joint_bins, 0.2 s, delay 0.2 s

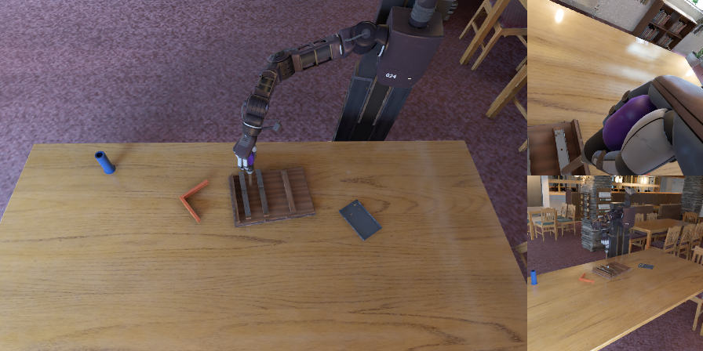R joints 53 65 -37 74 63 -65 25, 561 -473 249, 6 12 -99, 93 -37 1, 23, tips 12 20 104, 20 55 104, 6 56 104, -9 36 47, -18 35 42. Torso joints 697. Base. Camera 1162 -314 1180, -52 -9 -85, -21 98 2

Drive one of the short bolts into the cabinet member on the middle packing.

148 134 93 128 139 140 133 25 128 128 128 128 128 128 128 128 128 128 128 128 128 128 128 131 128 128 128
